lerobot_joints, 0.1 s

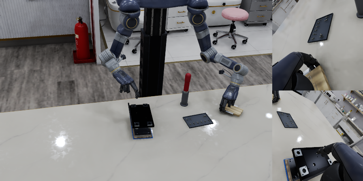R joints 84 24 -59 111 61 -89 -44, 423 -270 163, 14 12 -98, 75 63 18, 96, tips 15 -13 123, 23 105 124, 6 106 125, -10 40 66, -22 39 59. L joints 77 26 -62 83 55 -77 -63, 449 313 16, 0 0 -100, -70 71 0, 73, tips 15 -1 125, 24 -90 126, 6 -89 125, -10 -40 66, -21 -39 60. Torso joints 591. Base. Camera 1796 -531 1149, -80 18 -57, 20 98 2
{"right_j1.pos": 83.5, "right_j2.pos": 24.4, "right_j3.pos": -58.6, "right_j4.pos": 110.8, "right_j5.pos": 60.9, "right_j6.pos": -89.4, "right_j7.pos": -43.7, "right_grip.pos": 100, "right_thumb_x.pos": 15.0, "right_thumb_y.pos": -12.6, "right_thumb_z.pos": 122.9, "right_index_x.pos": 23.2, "right_index_y.pos": 105.3, "right_index_z.pos": 124.5, "right_middle_x.pos": 6.3, "right_middle_y.pos": 106.0, "right_middle_z.pos": 125.1, "right_ring_x.pos": -9.7, "right_ring_y.pos": 40.0, "right_ring_z.pos": 66.1, "right_little_x.pos": -21.6, "right_little_y.pos": 39.2, "right_little_z.pos": 59.3, "left_j1.pos": 77.3, "left_j2.pos": 25.5, "left_j3.pos": -62.1, "left_j4.pos": 83.2, "left_j5.pos": 54.9, "left_j6.pos": -77.3, "left_j7.pos": -63.3, "left_grip.pos": 76, "left_thumb_x.pos": 15.0, "left_thumb_y.pos": -1.1, "left_thumb_z.pos": 124.9, "left_index_x.pos": 23.6, "left_index_y.pos": -89.6, "left_index_z.pos": 125.5, "left_middle_x.pos": 6.2, "left_middle_y.pos": -88.9, "left_middle_z.pos": 125.2, "left_ring_x.pos": -9.9, "left_ring_y.pos": -40.4, "left_ring_z.pos": 66.1, "left_little_x.pos": -21.0, "left_little_y.pos": -38.8, "left_little_z.pos": 59.6, "t1.pos": 591.4, "forward.pos": 0.0, "left.pos": 0.0, "turn_left.pos": 0.0}

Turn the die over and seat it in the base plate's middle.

{"right_j1.pos": 83.5, "right_j2.pos": 24.4, "right_j3.pos": -58.6, "right_j4.pos": 110.8, "right_j5.pos": 60.9, "right_j6.pos": -89.5, "right_j7.pos": -43.7, "right_grip.pos": 100, "right_thumb_x.pos": 15.6, "right_thumb_y.pos": -11.7, "right_thumb_z.pos": 123.2, "right_index_x.pos": 23.3, "right_index_y.pos": 105.5, "right_index_z.pos": 124.6, "right_middle_x.pos": 6.4, "right_middle_y.pos": 105.9, "right_middle_z.pos": 124.8, "right_ring_x.pos": -9.7, "right_ring_y.pos": 40.0, "right_ring_z.pos": 65.9, "right_little_x.pos": -21.6, "right_little_y.pos": 39.2, "right_little_z.pos": 59.4, "left_j1.pos": 77.3, "left_j2.pos": 25.6, "left_j3.pos": -62.1, "left_j4.pos": 83.2, "left_j5.pos": 54.9, "left_j6.pos": -77.3, "left_j7.pos": -63.2, "left_grip.pos": 70, "left_thumb_x.pos": 15.0, "left_thumb_y.pos": -3.1, "left_thumb_z.pos": 124.9, "left_index_x.pos": 23.6, "left_index_y.pos": -85.6, "left_index_z.pos": 125.6, "left_middle_x.pos": 6.2, "left_middle_y.pos": -83.9, "left_middle_z.pos": 125.2, "left_ring_x.pos": -10.0, "left_ring_y.pos": -40.5, "left_ring_z.pos": 66.2, "left_little_x.pos": -20.8, "left_little_y.pos": -38.7, "left_little_z.pos": 59.6, "t1.pos": 591.4, "forward.pos": 0.0, "left.pos": -0.1, "turn_left.pos": 0.0}
